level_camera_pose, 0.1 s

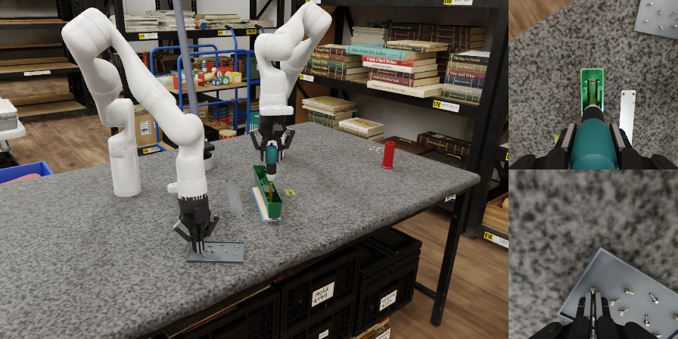R -145 599 961, 6 99 -9, 87 -1 50, 2. L 54 422 1176, 0 100 1, -99 0 -14, 37. Camera 628, 0 37 93, 100 -1 0
R464650490506599491587499550002 L514606544500600501401500486037

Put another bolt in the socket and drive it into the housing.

R464650490506599491587499550000 L514606544500600500401500486027
